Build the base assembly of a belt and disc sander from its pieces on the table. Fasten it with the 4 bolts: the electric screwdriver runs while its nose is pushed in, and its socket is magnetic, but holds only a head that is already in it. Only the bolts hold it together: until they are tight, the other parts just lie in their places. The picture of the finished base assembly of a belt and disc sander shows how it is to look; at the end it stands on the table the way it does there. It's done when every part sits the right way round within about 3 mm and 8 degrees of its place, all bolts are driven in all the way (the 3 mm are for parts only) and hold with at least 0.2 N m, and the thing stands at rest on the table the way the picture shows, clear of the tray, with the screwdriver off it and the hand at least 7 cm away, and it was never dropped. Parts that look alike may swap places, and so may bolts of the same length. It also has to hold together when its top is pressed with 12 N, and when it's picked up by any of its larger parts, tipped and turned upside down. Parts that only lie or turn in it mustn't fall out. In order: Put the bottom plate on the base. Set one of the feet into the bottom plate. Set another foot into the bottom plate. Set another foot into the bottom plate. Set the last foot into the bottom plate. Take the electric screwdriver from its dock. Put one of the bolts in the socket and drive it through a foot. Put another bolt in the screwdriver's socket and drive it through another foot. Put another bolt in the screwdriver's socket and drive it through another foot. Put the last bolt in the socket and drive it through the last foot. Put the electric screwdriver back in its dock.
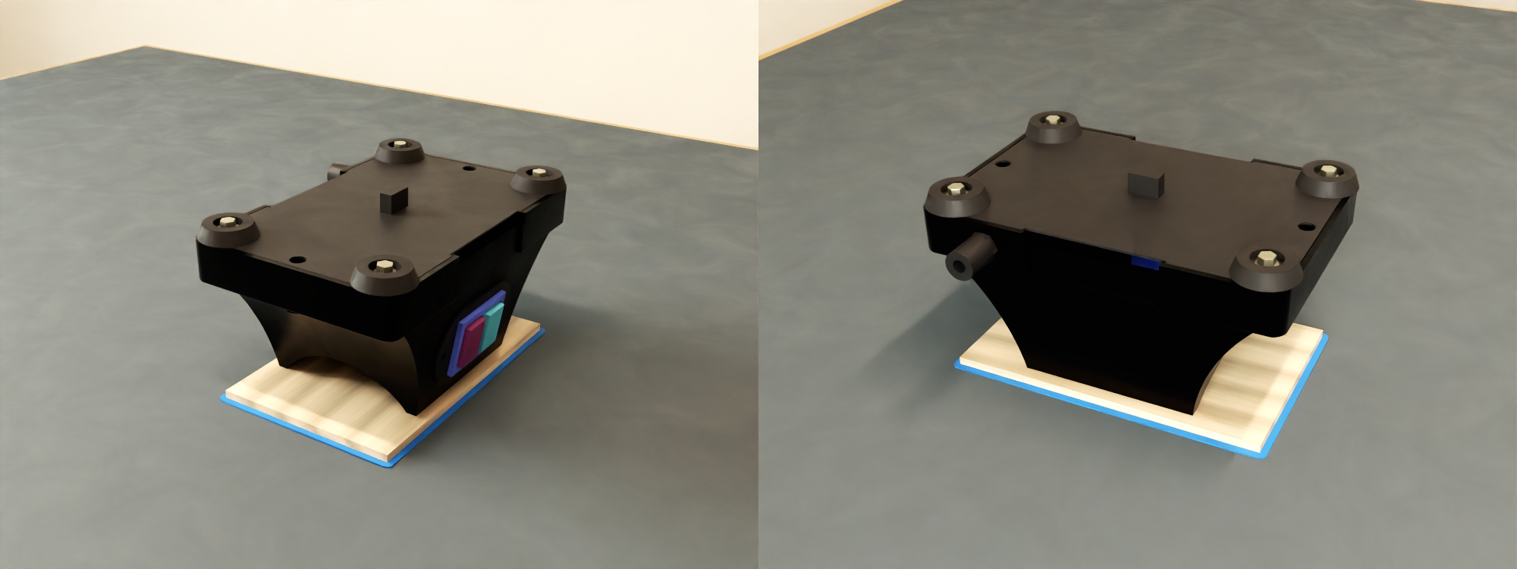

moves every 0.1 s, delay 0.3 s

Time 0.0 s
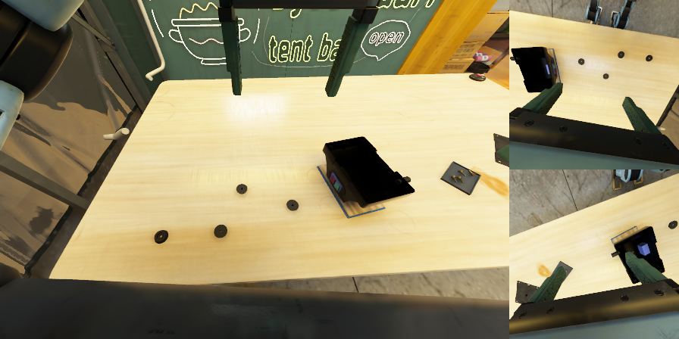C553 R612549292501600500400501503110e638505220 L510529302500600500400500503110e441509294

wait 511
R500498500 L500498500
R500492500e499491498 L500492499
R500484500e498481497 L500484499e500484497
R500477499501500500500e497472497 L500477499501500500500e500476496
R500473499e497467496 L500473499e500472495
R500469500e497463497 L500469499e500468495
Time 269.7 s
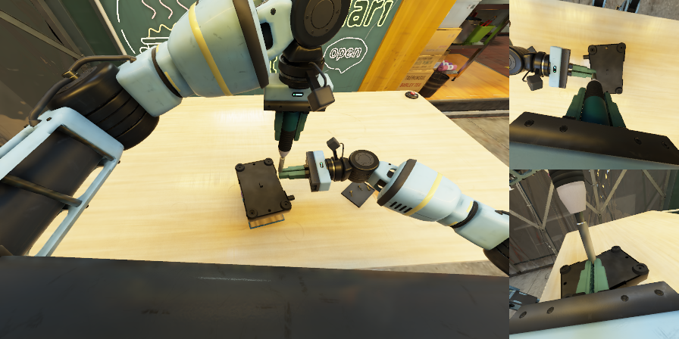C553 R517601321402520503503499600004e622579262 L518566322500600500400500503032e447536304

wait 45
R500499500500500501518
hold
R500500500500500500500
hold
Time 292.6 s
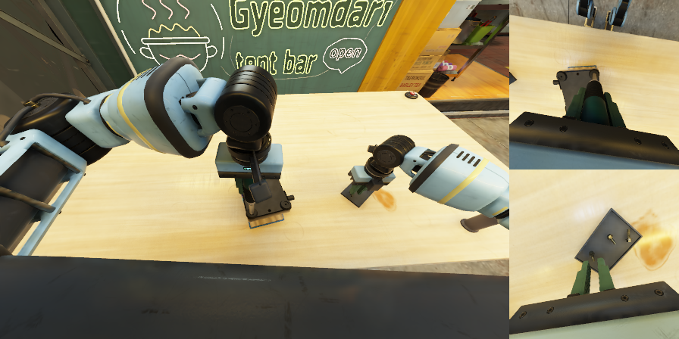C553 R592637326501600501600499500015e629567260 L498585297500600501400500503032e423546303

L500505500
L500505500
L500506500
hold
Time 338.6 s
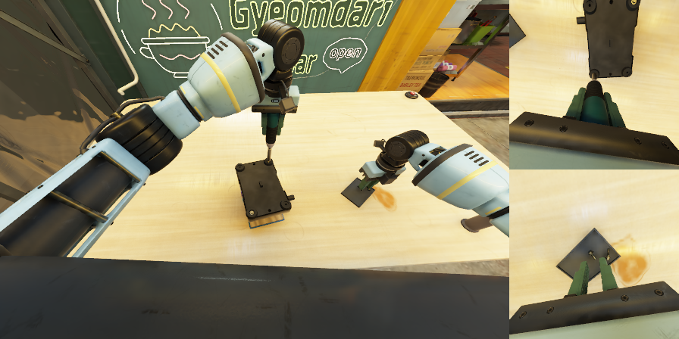C553 R603636332500600501599499515021e628572259 L512584346500600500400500503031e452551303

L500506500
L500506500
L500506500
L500506500
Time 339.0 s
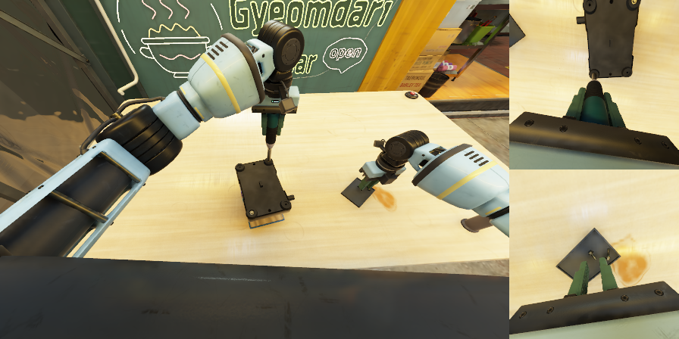C553 R603636332500600501599499515021e628572259 L512584346500600501400500503031e452551303

L500506500
L500507500
hold
hold
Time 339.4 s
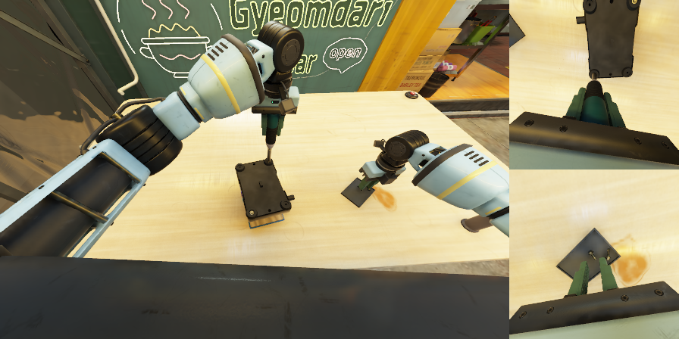C553 R603636332500600501599499515021e628572259 L512584346500600501400500503031e452551303

hold
hold
hold
L500506500
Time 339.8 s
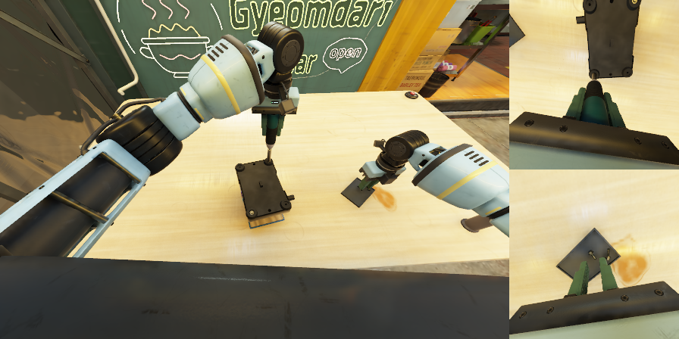C553 R603636332500600501599499515021e628572259 L512584346500600501400500503031e452551303

L500507500
hold
hold
hold
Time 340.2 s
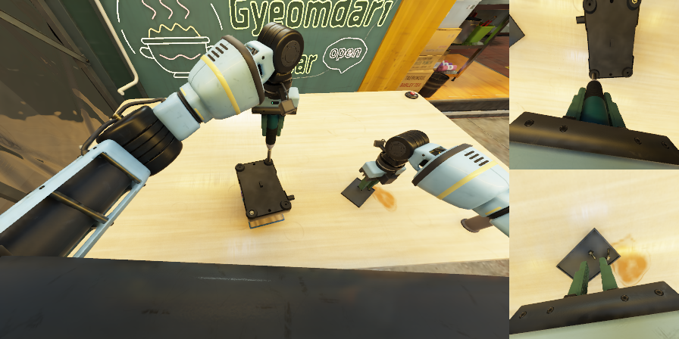C553 R603636332500600501599499515021e628572259 L512585346500600501400500503031e452551303

hold
hold
L500507500
hold
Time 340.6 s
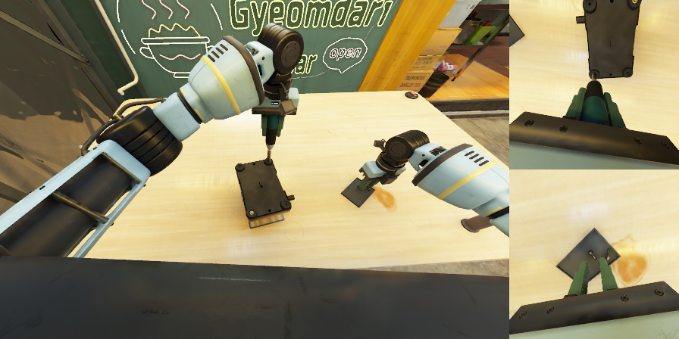C553 R603636332500600501599499515021e628572259 L512585346500600501400500503031e452552303

hold
hold
hold
hold
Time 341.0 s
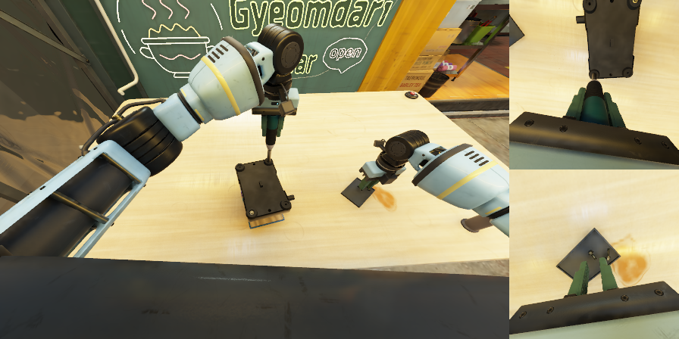C553 R603636332500600501599499515021e628572259 L512585346500600501400500503031e452552303

L500507500
hold
hold
hold
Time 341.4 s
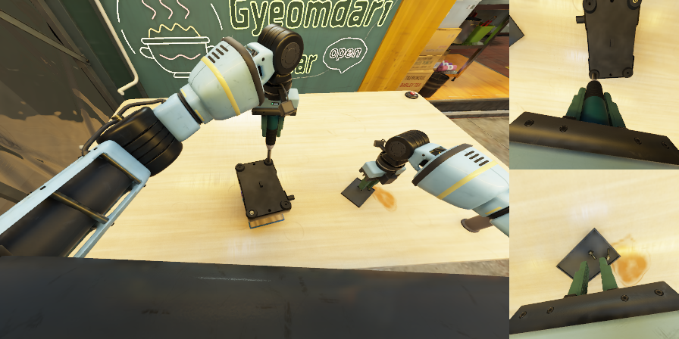C553 R603636332500600501599499515021e628572259 L512585346500600501400500503031e452552303

hold
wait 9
Le521536488
hold
hold
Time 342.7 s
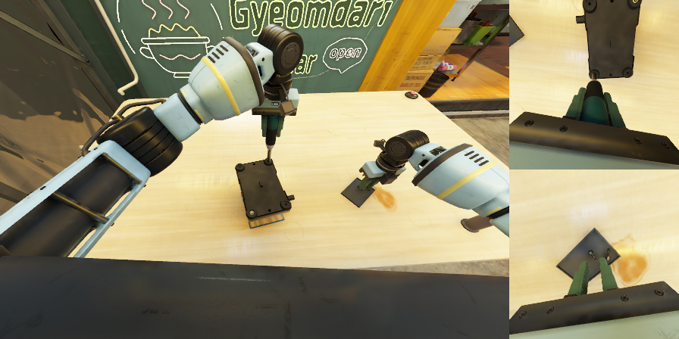C553 R603636332500600501599499515021e628572259 L512585346500600501400500503031e452552303

hold
hold
hold
hold
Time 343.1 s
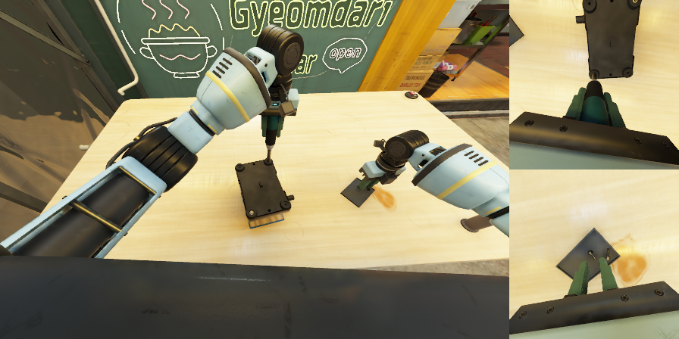C553 R603636332500600501599499515021e628573259 L512585346500600501400500503031e457560300

hold
hold
hold
hold
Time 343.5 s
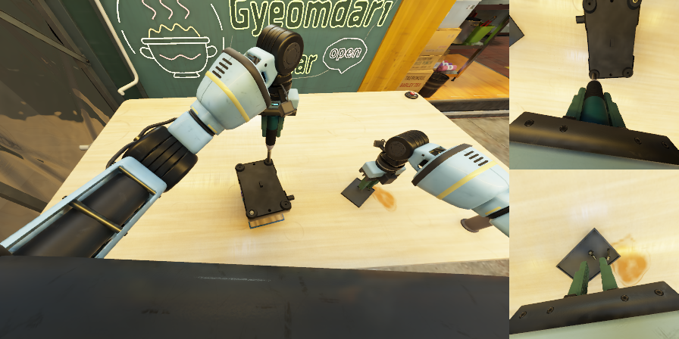C553 R603636332500600501599499515021e628573259 L512585346500600501400500503031e457560300

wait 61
R500500501500500500494
R500505500 L500500499
R501513500500501501500 L500489497
R501515499 L503477488
R500512499 L507467475
R500508499 L509464466
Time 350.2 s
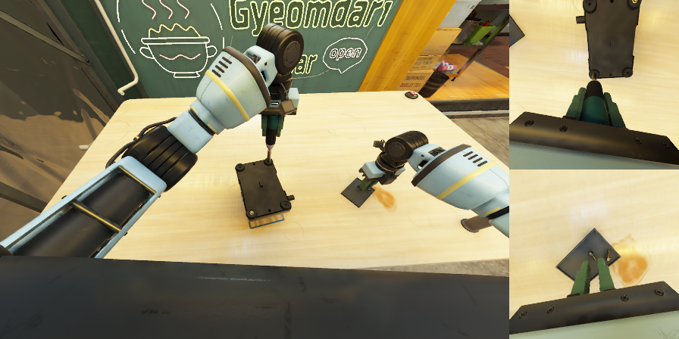C553 R603638332500600501599499515015e628573259 L512584346500600501400500503031e457560300

R500506499 L509468462
R500504500 L509473465
R500502500499500500485 L508479470
L506484478
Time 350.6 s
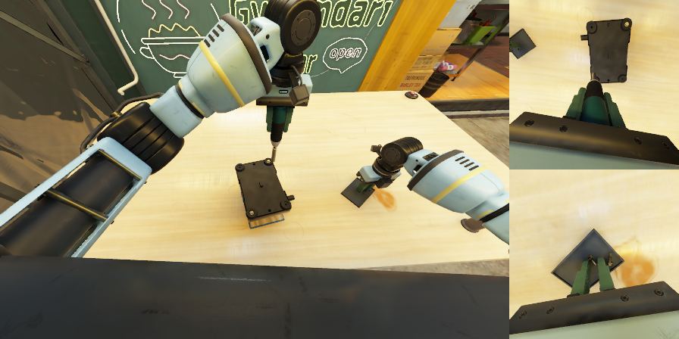C553 R603642332500600501599500514015e627575259 L515571335500600501400500503031e453550303

L504489485
L502494492
hold
hold
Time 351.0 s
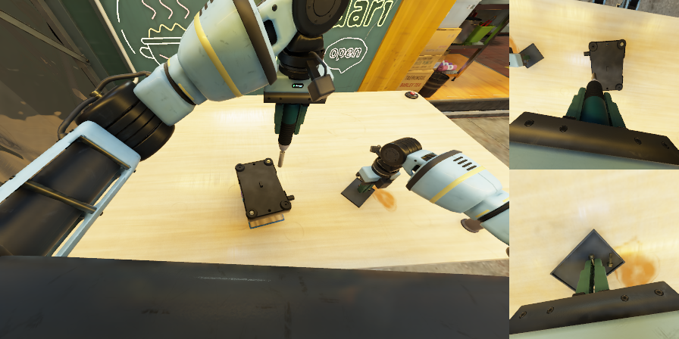C553 R603643332500600500599500514004e626575259 L518563323500600500400500503031e451541303

hold
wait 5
Re497508497 Le498495500
hold
hold
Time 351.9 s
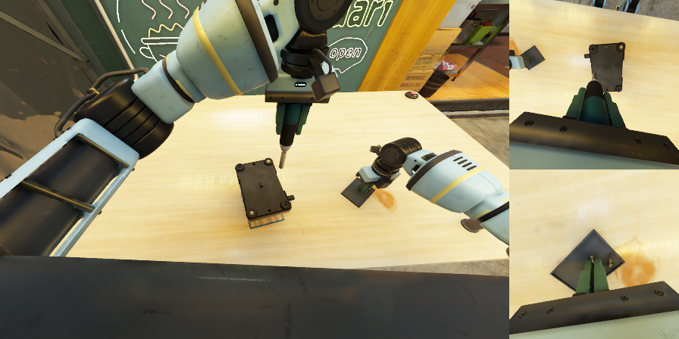C553 R603643331500600500599500514004e626575259 L519562322500600500400500503031e451541303

hold
hold
hold
hold
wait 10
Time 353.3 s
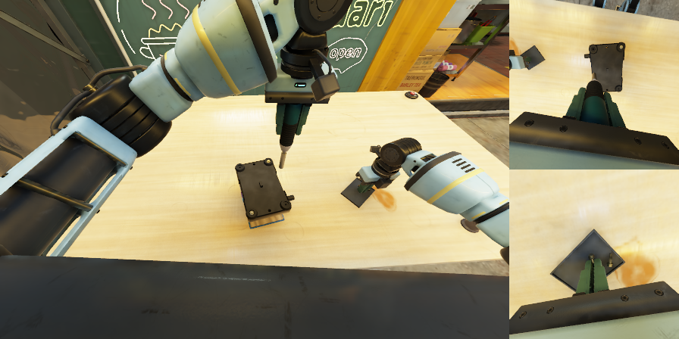C553 R603643332500600500599500514004e625577259 L519563322500600500400500503031e451540303

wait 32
R499496500
R495485499
R490477498501503501500
R484478497500512503500
R479484497499524507500
R477488498497537510500
R477490497495545513500
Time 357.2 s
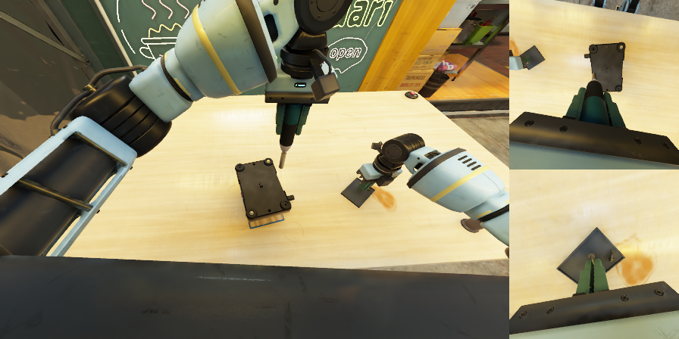C553 R601638331499600501599501513004e626576258 L519563322500600500400500503031e451540303

R476491497493547514500
R476491497490547514500
R476491497488546513500
R476491497486546513500
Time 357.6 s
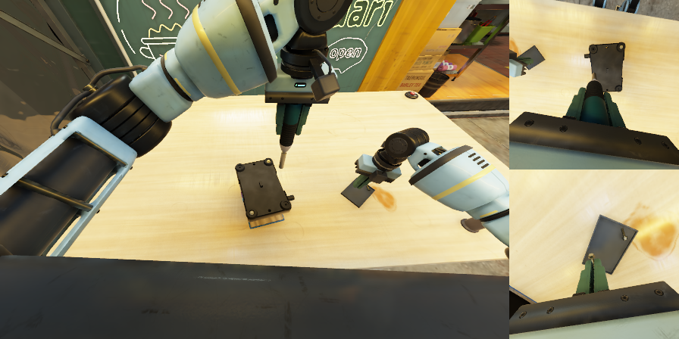C553 R592632330486599501592514463004e626577257 L519563322501600500400501503031e451540303

R476491497483546514500e499505496
R476491497481545514500
R477491497479543514500
R476491496477542514500
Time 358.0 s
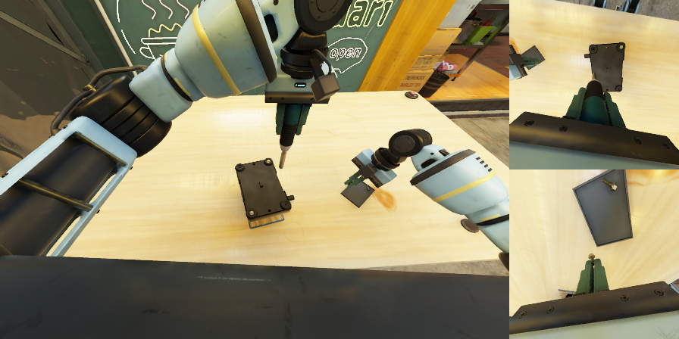C553 R581628328467594502543517411004e625581255 L519563322501600500400501503031e451540303

R476490497475541514500
R476490497473539514500
R477490497471538515500
R476489497469537515500
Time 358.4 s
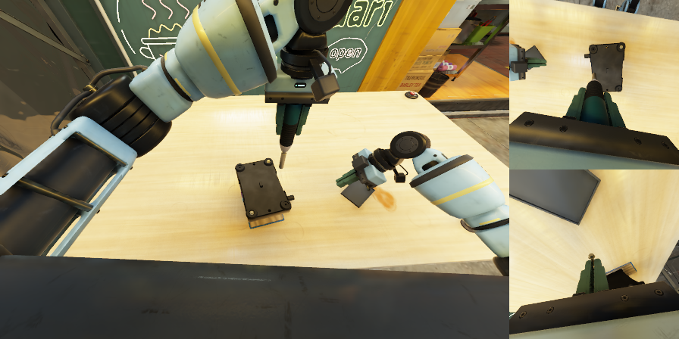C553 R571624327449586502479489403004e624584254 L519563322500600500400500503031e451540303

R477490496467535515500
R477490497465533514500e498505497
R477490497463531514500
R478488497462530515500
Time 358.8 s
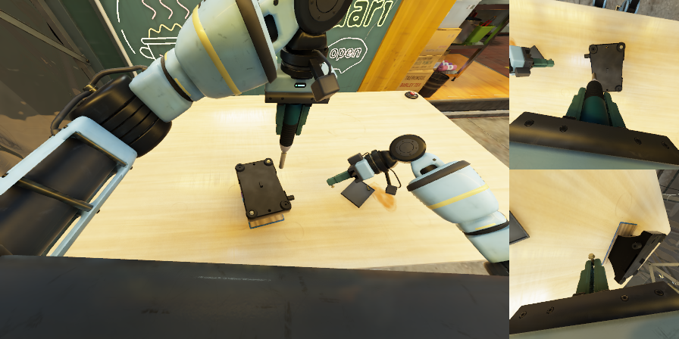C553 R560620326432573502439445442004e622588252 L519563322501600500400500503031e451540303

R478489496461528515500
R478490496460526515500
R477489496459523515500
R477489496457521515500
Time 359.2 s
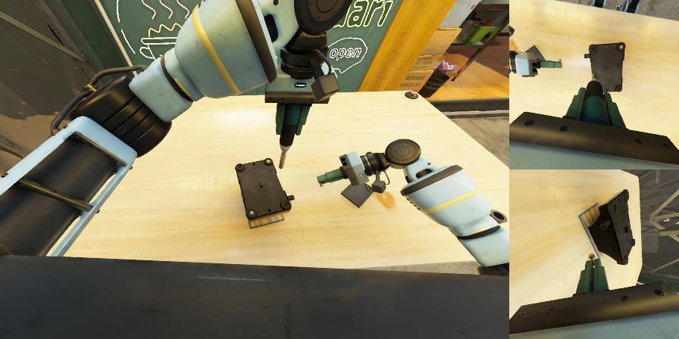C553 R551615324419558502442419510004e621590251 L519563322500600500400500503031e451540303

R477489497456519515500
R478489497455517515500
R478490497454515515500e496504500
R477491497461511513500
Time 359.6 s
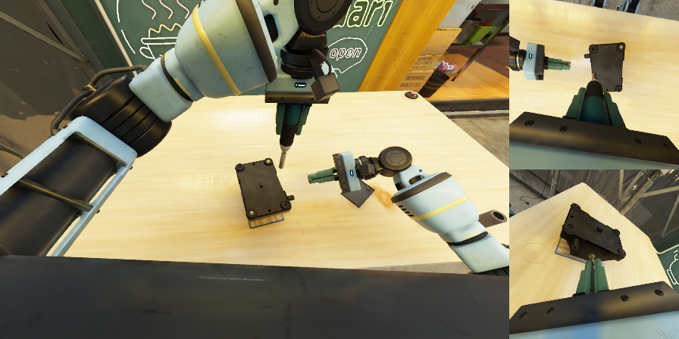C553 R541610323408540502474436573004e619594249 L519563322500600500400500503031e451540303

R478492498477506507500
R477494498491502502500
R477495499
R478497499
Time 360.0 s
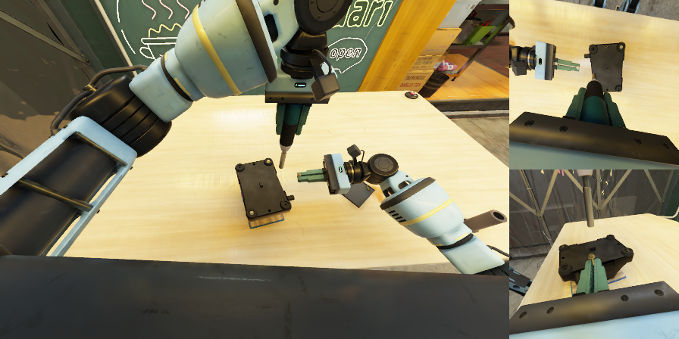C553 R531606322402522503502492600004e617596249 L519563322500600500400500503031e451540303

R482498500
R486499500
hold
R498500500
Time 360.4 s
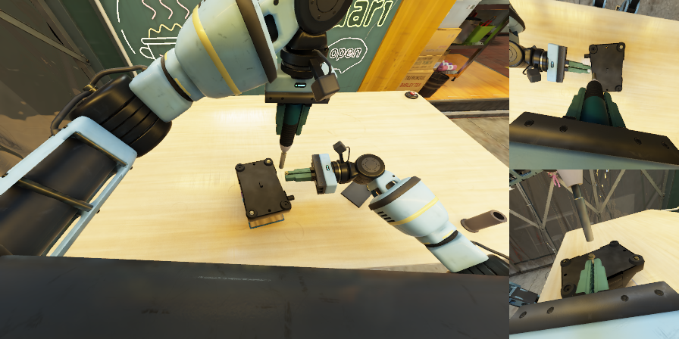C553 R521604321402520504504500600004e613598252 L519563322500600500400500503031e451540303

hold
hold
hold
hold
hold
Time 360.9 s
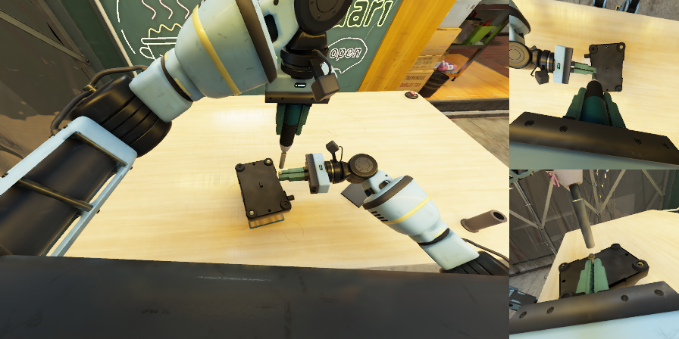C553 R518604321402520504504499600004e612598253 L519563322500600500400500503031e451540303

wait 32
L499501499
L499504498
L499506498
L499505498
L500503499
L500502499
L500502499
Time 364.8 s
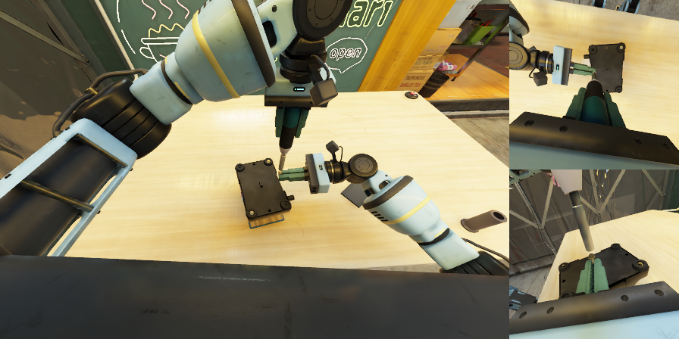C553 R518604321402520504504499600004e612598253 L518564322501600500400501503031e450541303

L500502500
L500502500
L500502500
L500503500
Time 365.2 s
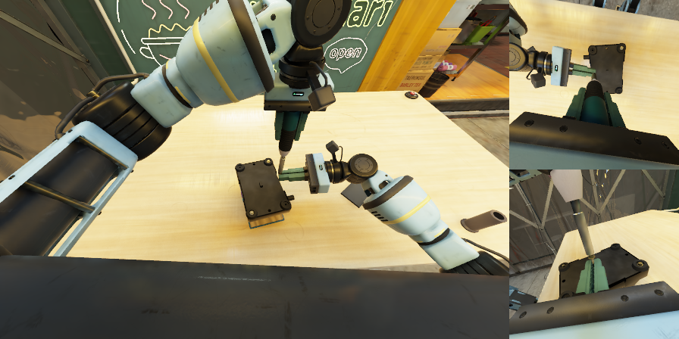C553 R518604321402520504504499600004e612598253 L518566321501600500400501503031e450542303

R500499500 L500503500
L500504500
R500497500 L500505500
L500506500
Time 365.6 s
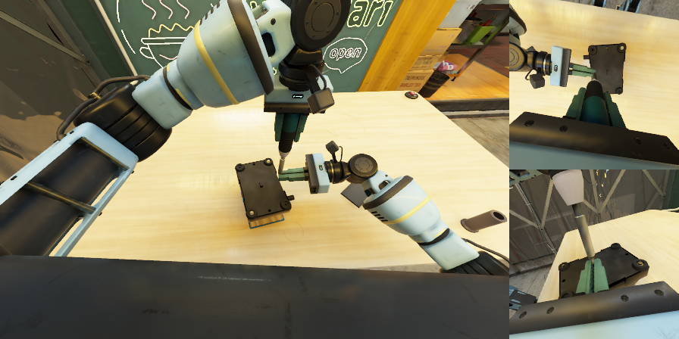C553 R518604321402521504504499600004e612598253 L518567321500600500400500503031e450543303

L500506500
hold
L499504500
hold
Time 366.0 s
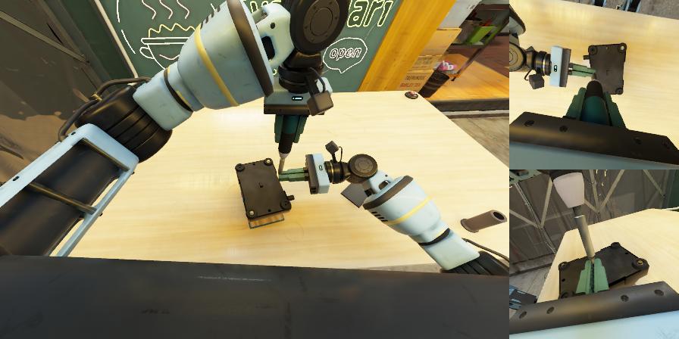C553 R518605321402521504504500600003e612598253 L518568321501600500400501503031e449544304

hold
hold
hold
hold
